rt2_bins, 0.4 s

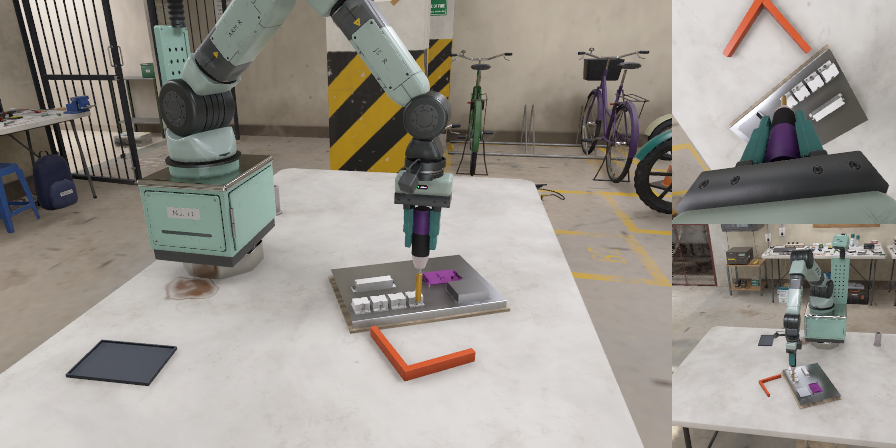R 490 -142 922, 0 -1 -100, -100 3 0, 33. Camera 550 -932 1271, -25 89 -37, 97 26 -2

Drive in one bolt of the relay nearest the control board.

0 128 128 125 128 128 128 255
